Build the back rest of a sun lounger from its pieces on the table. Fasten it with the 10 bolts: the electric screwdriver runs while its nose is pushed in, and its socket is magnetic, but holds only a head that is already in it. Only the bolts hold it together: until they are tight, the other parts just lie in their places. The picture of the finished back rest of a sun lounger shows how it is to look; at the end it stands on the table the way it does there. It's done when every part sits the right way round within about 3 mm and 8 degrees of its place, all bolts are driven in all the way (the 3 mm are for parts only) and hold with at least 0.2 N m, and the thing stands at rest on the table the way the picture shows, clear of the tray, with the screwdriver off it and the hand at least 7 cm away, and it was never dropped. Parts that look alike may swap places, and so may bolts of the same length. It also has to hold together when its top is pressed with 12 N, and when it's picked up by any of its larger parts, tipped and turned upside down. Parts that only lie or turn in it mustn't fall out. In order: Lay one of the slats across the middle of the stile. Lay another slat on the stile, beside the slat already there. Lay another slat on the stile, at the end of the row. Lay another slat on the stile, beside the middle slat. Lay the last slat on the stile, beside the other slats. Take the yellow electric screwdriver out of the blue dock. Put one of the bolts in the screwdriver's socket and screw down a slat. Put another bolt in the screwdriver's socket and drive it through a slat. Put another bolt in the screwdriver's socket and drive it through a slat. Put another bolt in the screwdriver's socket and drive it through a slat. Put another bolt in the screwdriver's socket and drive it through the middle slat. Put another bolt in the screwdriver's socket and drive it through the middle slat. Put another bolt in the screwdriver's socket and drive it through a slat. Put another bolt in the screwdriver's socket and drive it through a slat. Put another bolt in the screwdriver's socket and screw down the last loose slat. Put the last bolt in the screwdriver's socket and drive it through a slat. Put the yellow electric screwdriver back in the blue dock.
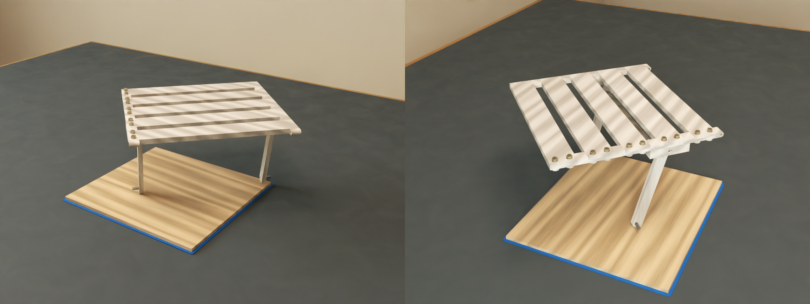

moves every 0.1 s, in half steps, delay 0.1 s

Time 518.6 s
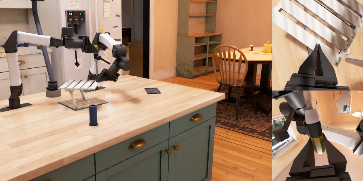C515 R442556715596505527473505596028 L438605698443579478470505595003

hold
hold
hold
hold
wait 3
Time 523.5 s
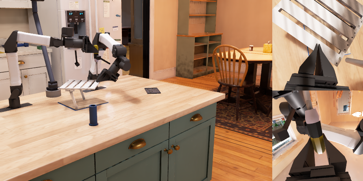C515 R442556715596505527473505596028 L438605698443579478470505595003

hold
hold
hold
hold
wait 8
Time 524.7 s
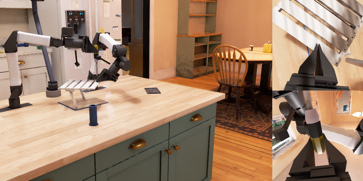C515 R442556715596505527473505596028 L438605698443579478470505595003

hold
hold
hold
hold
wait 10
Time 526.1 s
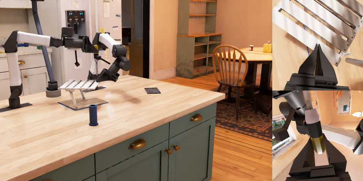C515 R442556715596505527473505596028 L438605698443579478470505595003

hold
hold
hold
hold
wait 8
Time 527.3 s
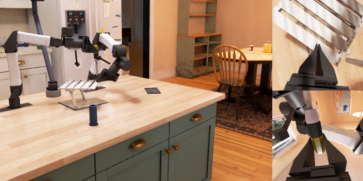C515 R442555715596505527473505596028 L438605698443579478470505595003

hold
hold
hold
hold
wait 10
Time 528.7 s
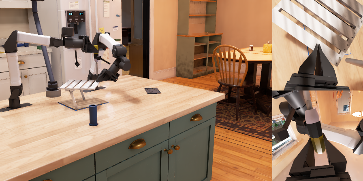C515 R442555715596505527473505596028 L438605698443579478470505595003

hold
hold
hold
hold
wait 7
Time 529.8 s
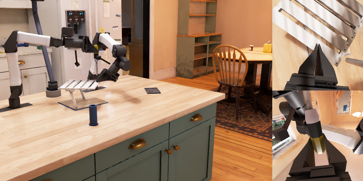C515 R442555715596505527473505596028 L438605698443579478470505595003

hold
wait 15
L514550509512504489500
L512544508
L507528505508502492500
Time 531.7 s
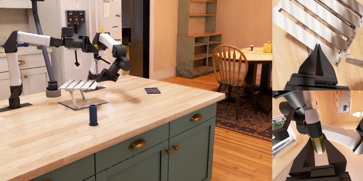C515 R442555715596505527473505596028 L438605698443579478470505595003

L504508501505502495500
L509492504501500494500
L521478510500498492500
L542476521501496487500
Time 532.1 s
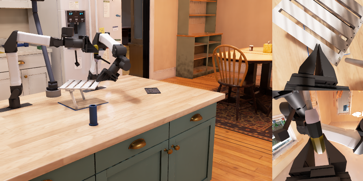C515 R442555715596505527473505596028 L438604698442579478470504595003

L566478536502494483500
L583490557505492478500
L588502574509492477508
L590512580511492477500
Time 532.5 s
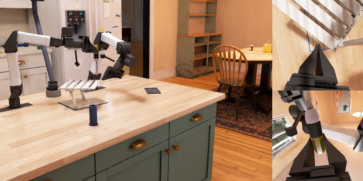C515 R442555715596505527473505596028 L450603706451585480466503594005

L594520581511492475500
L595528583511492475500
L593532586513492477500
L591536586516492478500
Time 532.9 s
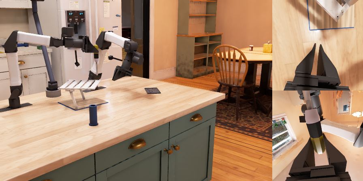C515 R442555715596505527473505596028 L465607718463591483462502593011

L590540588516494480500
L590546588518494480500
L588550589518494482500
L587552587518492482500
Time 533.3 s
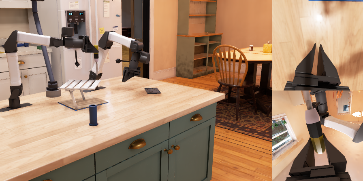C515 R442555715596505527473505596028 L480613732476597490458499591011

L585550585516492482500
L589546585516492478500
L592540582515494476500
L591540584515494476500
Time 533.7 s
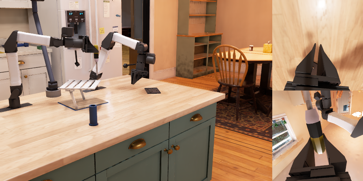C515 R442555715596505527473505596028 L495620746489599498454497589011

L589540587516494478500
L592540588516492478500
L596542589516492478500
L595542587516492478500
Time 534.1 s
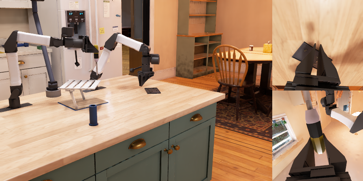C515 R442555715596505527473505596028 L510626761502600507450495586011

L590540582516494480500
L573534568513494483500
L553528554510496488500
L532518534506496492500
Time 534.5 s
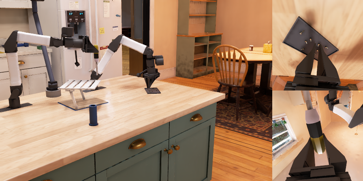C515 R442555715596505527473505596028 L524633774513598515446494584011

L521510520505498495500
hold
hold
hold
